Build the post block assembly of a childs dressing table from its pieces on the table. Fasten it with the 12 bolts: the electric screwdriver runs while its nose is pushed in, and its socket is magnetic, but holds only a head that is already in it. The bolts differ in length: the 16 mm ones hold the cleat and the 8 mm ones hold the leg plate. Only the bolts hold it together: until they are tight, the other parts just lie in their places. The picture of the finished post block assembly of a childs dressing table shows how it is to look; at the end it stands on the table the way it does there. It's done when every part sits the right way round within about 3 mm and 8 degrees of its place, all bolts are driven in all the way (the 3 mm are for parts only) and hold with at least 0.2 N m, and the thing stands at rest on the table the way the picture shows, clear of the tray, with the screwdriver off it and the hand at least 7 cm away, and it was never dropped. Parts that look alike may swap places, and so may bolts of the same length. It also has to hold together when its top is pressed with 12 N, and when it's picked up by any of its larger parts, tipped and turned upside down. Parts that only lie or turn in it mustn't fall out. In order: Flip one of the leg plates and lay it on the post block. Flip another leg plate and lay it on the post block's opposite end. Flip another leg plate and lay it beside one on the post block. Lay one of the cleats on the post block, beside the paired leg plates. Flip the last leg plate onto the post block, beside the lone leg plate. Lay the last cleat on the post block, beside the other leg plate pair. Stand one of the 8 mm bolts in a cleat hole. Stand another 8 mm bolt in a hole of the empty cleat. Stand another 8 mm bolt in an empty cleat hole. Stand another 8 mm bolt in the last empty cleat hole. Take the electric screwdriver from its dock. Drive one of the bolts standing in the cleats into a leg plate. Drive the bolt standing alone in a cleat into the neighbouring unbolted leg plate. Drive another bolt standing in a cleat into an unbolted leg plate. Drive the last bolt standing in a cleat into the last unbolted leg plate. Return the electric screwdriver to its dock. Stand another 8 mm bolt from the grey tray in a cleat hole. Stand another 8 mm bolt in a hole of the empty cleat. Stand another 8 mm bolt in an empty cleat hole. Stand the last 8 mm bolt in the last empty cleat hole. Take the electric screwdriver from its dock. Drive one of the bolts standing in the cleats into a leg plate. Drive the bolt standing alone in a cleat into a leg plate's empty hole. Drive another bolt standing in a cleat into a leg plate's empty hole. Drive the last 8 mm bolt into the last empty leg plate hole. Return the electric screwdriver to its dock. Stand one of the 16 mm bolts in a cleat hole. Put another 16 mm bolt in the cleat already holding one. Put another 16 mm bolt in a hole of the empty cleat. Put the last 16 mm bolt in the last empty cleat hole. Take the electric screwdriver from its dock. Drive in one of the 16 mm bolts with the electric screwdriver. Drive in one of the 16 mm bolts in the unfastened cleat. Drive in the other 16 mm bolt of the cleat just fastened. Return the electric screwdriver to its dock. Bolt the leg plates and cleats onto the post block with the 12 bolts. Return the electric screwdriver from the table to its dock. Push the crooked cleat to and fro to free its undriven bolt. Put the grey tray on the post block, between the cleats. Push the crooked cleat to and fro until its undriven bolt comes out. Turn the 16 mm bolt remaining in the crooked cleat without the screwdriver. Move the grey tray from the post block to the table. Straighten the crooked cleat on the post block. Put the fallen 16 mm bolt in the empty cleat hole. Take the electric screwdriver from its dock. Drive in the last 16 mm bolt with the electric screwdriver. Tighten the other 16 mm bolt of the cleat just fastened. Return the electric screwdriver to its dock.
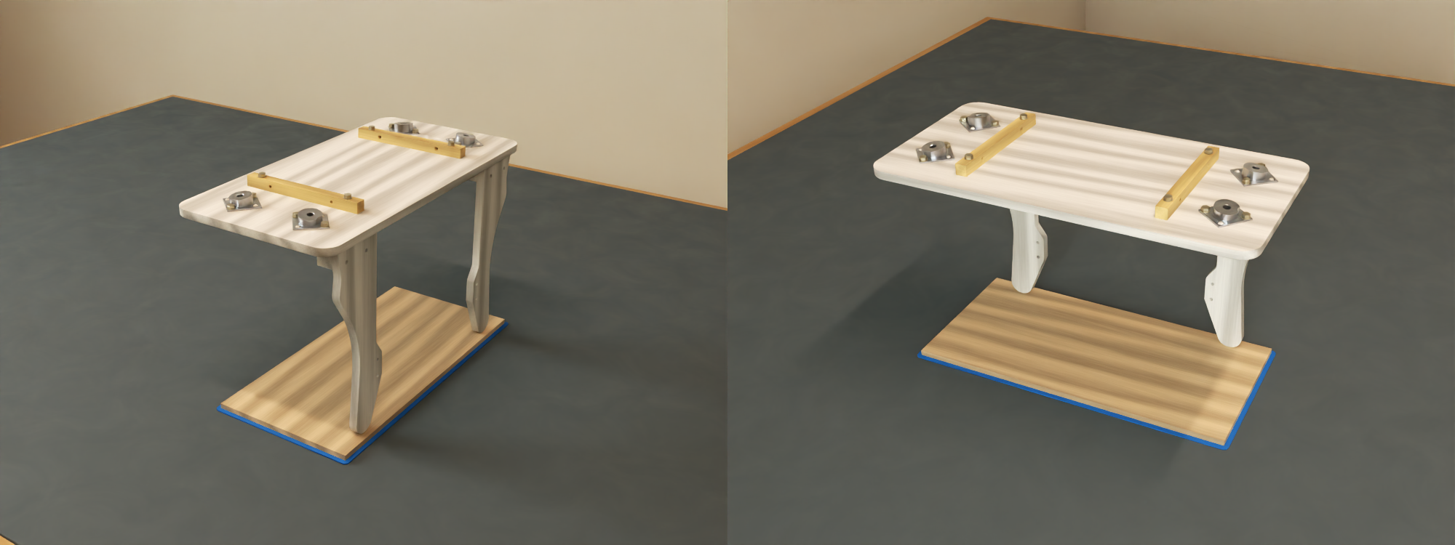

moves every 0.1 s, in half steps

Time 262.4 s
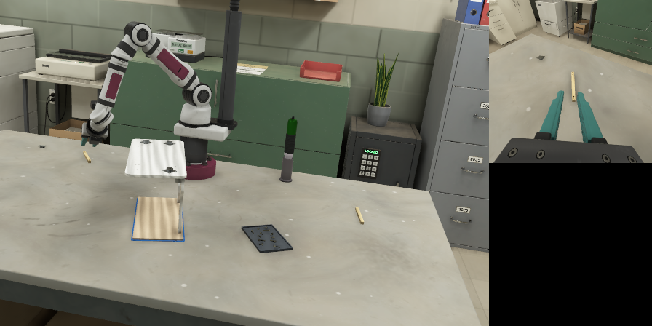C519 R373648705465559572592509537026

R493552540515488484500
R496546528510490490500
R502534516505494494500
R502520506
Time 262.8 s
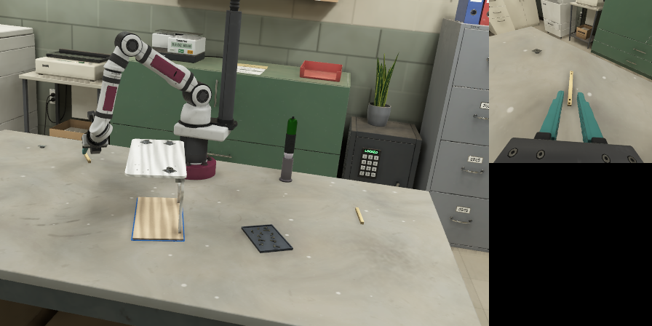C519 R372656710465557575590499543026

R501510502
hold
hold
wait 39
R500502500500500500496
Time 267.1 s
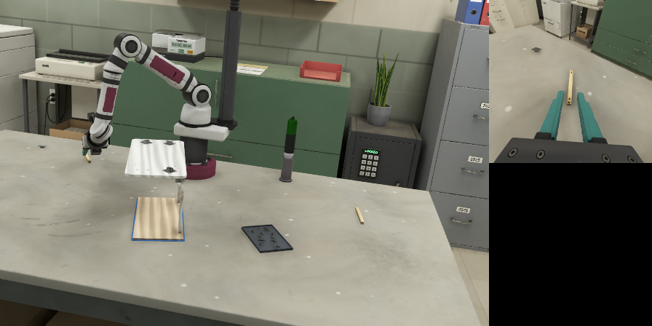C519 R373657711465557574590499543026

R497506502
R496512505500502500500
R496518508
R498524507
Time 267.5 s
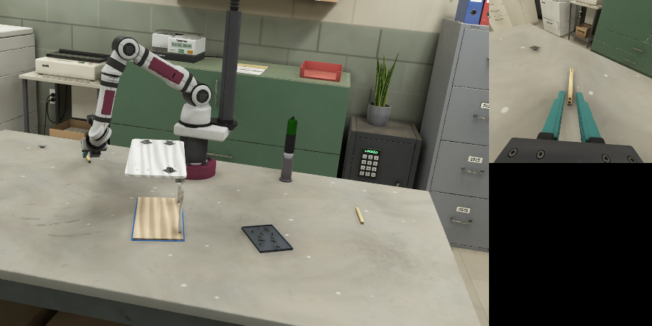C519 R372660712466557575591499542022

R498524507
R498520504
R500512500
hold
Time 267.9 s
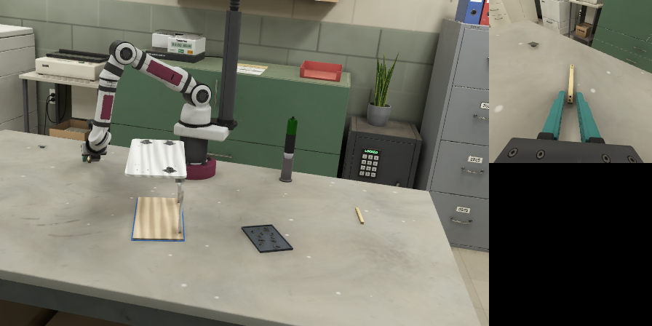C519 R372663712466557575591499542022

R500502500
R500500500500500500486
R500500500
hold
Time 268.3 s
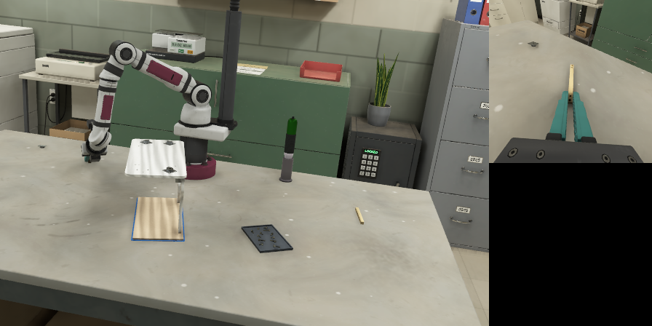C519 R372663712466557575591499542009

hold
hold
R500500500500500500497
R500500500500500500506
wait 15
R500494500
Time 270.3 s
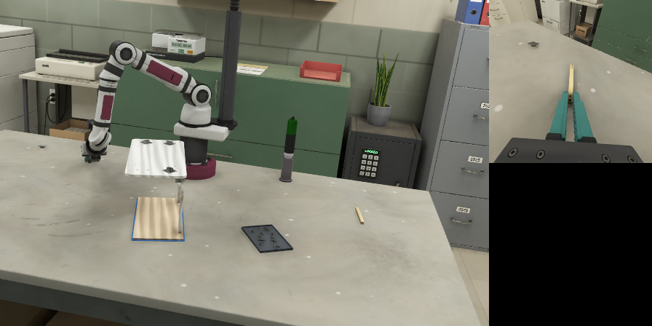C519 R372663712466557575591499542009

R498486501
R497476500500502503500
R498464497498502507500
R496464491495506514500
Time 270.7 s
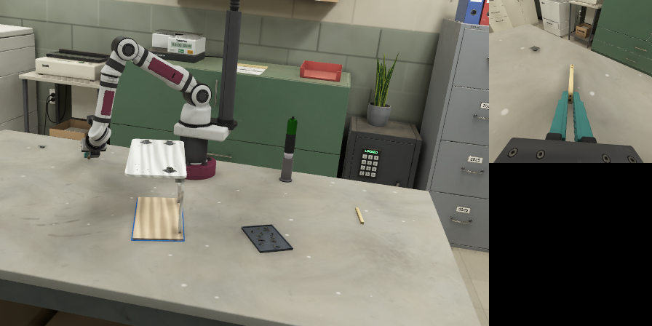C519 R371659712465557574591502541009

R490472487493510520500
R487480482489512526500
R485486476487512530500
R485488474485512531500
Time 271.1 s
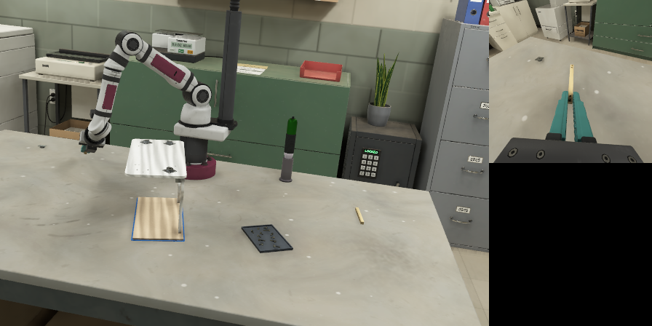C519 R369654708461556573592521533009

R485488474485514531500
R484488475484514532500
R485488474484512532500
R487488475483512530500
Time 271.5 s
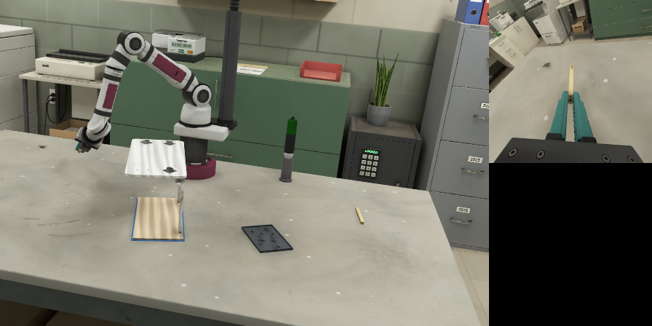C519 R366651703456555571588542522009

R488488477483512530500
R488490474483514530500
R489488471481514532500
R488488474480512530500
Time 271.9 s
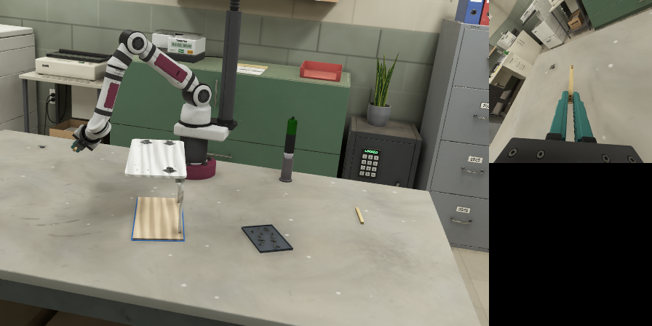C519 R364649697450554567576565505009

R490488473480510530500
R490490473479512528500
R490490473480512527500
R490490473480512527500
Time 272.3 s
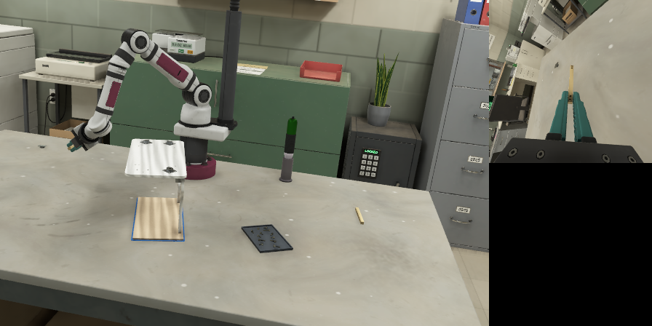C519 R362646691444553564561579488009

R491490472479512528500
R491490472477512529500
R491492472476512528500
R494492472477512527500
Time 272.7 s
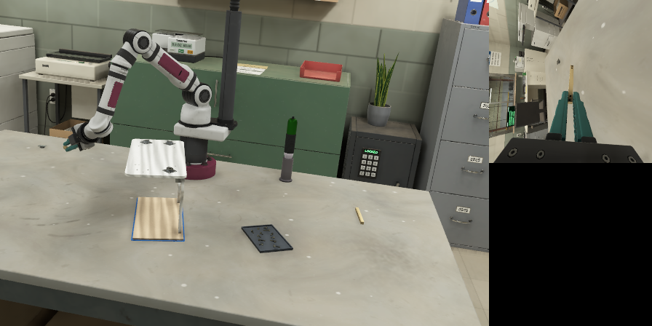C519 R360645686439551561544585472009

R495492474476512525500
R497494472476512525500
R497494472475512526500
R496494471475510526500
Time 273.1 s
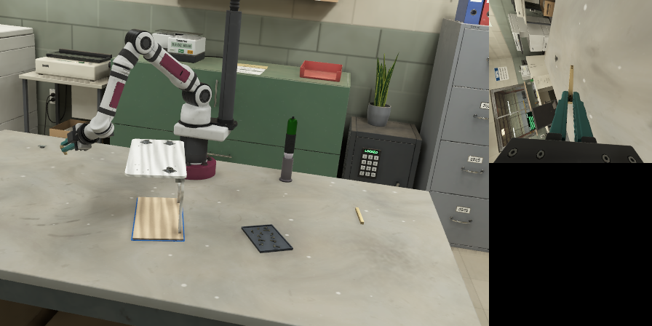C519 R359643680435550557522584451009

R494494472475510526500
R494494472475510523500
R496494471475512523500
R496496471473512525500
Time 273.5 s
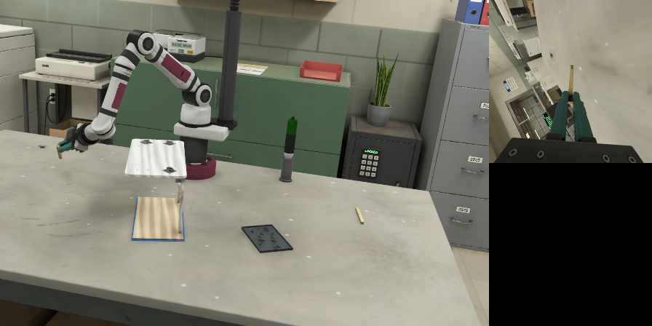C519 R358642673430548553503576435009

R497498472473510525500
R499496471472510523500
R499496471471510521500
R499496471471510521500
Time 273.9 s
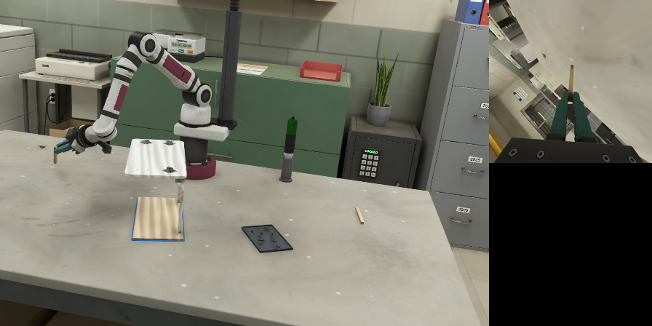C519 R358641667426547549485560421009

R500496470472510523500
R502496469471510521500
R500498470471510521500
R500500470471510521500
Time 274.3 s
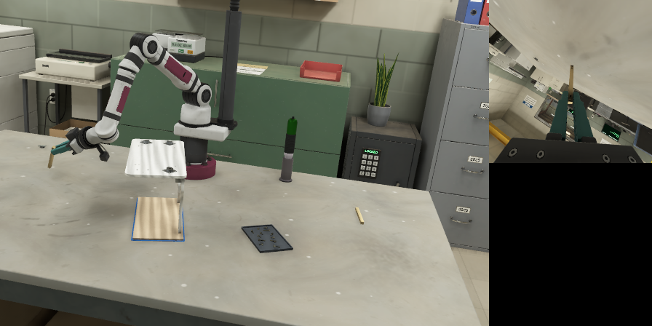C519 R358640661423545545471539412009

R500500470470510520500
R501498472470508520500
R503498470470508520500
R503502473473508517500
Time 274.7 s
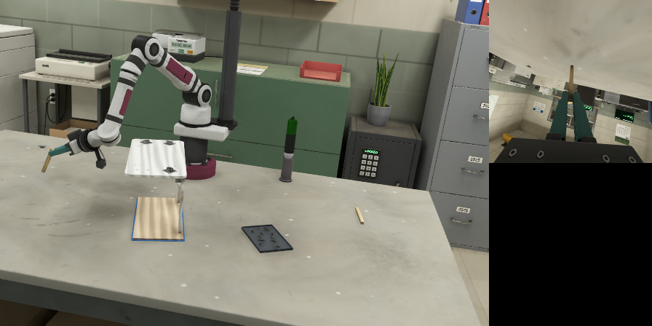C519 R359640655419543541461514409009

R502510479478506514500
R500516487484504509500
R501520494
R502520499496500498500
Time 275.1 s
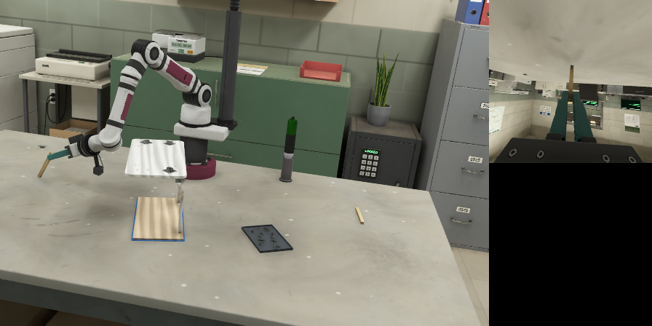C519 R359643652418542539457500410009

R505516496495500494500
R509512496492500486500
R514512492489500478500
R517516492487500472500
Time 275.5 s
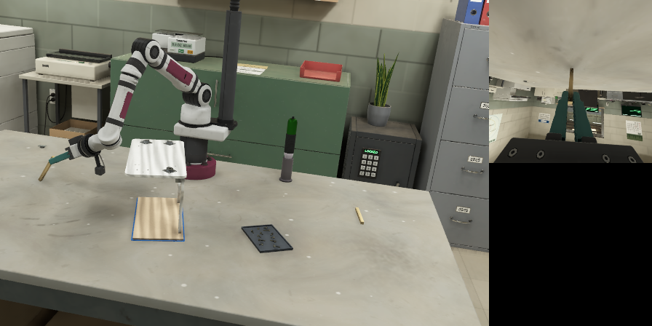C519 R361646651422551537457500410009

R520518493486500471500
R520520493485500469500
R518520491486500468500
R518522491486500468500
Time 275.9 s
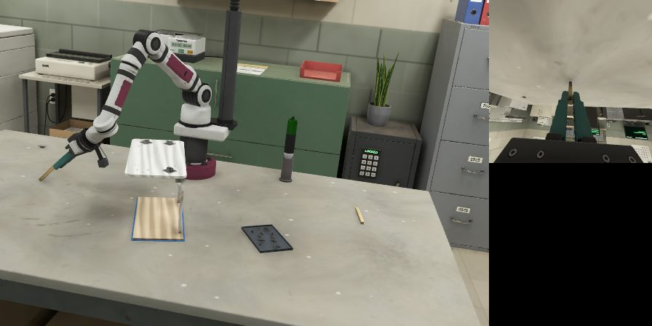C519 R364649649433567531457500410009

R518522491483500468500
R517522492483500468500
R515522494483500468500
R514524495483500468500
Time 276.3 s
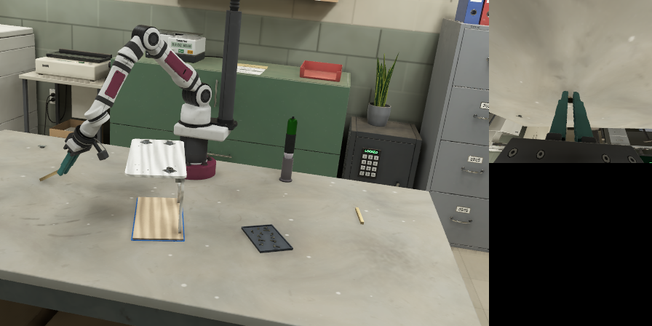C519 R369654648453585522457500410009

R511526494485500469500
R511526494485500469500
R509524496485500469500
R508524497485500469500
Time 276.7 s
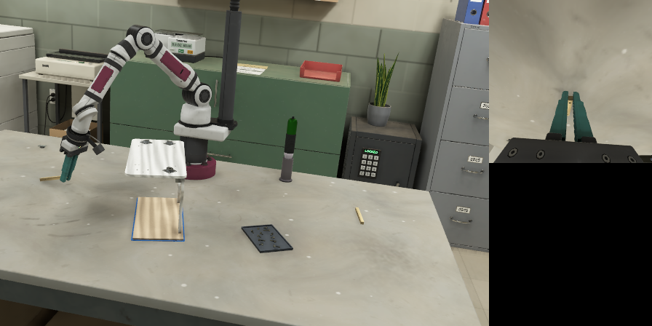C519 R371660646473595513457500410009

R507524500486500471500
R506524498486500471500
R505520496485500474500
R504516495488500481500
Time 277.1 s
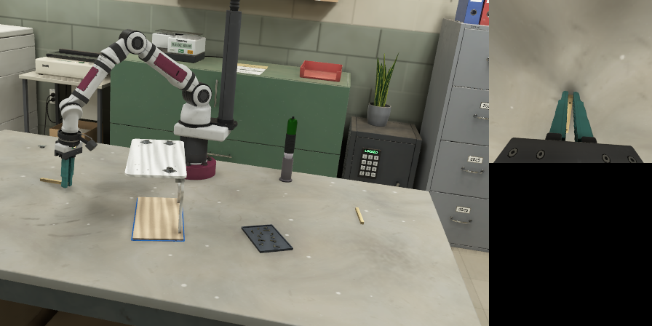C519 R373664646494600503457500410009

R502510496493500488500
R500506497495500494500
R500502500498500497515
hold
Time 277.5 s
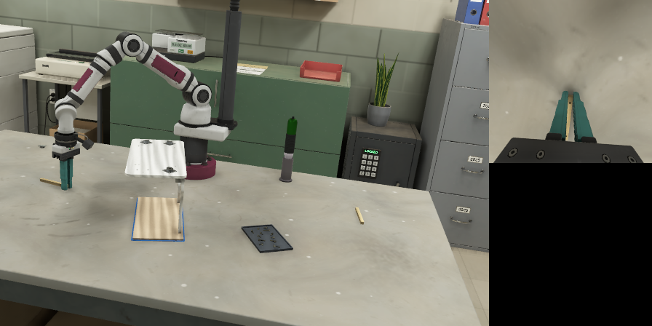C519 R373666645499600500457500410009

hold
hold
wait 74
R500498500
R500494500
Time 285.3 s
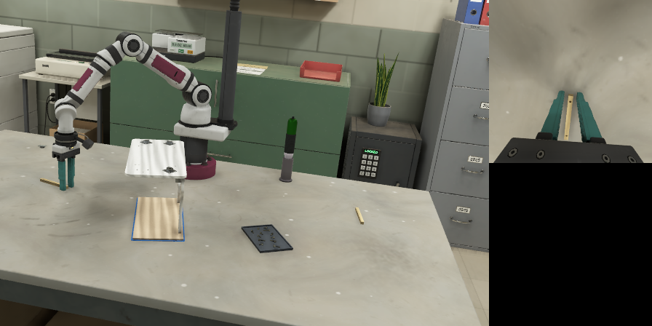C519 R373665646500600500457500410024

R496486501
R486476505
R474470512
R462468519
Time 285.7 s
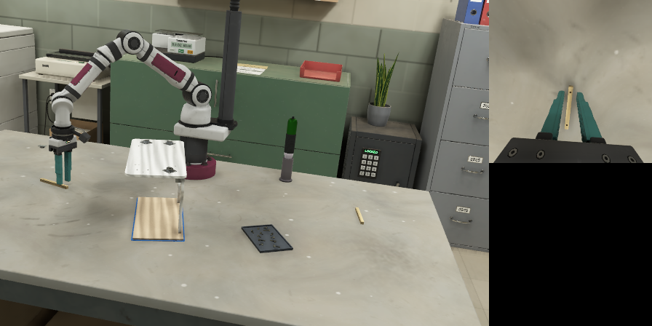C519 R369660647500600500457500410024

R457474522
R461488521
R470502517
R484510509
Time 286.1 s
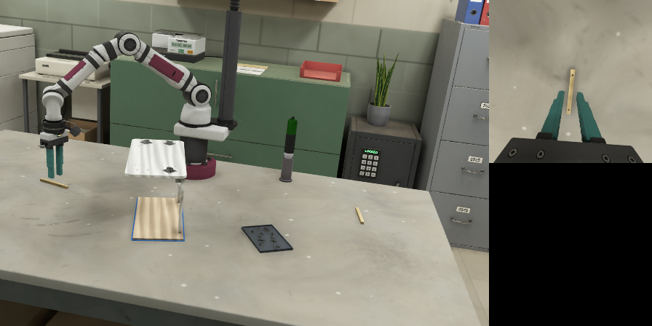C519 R362658651500600500457500410024

R494510502
hold
R499502498
hold
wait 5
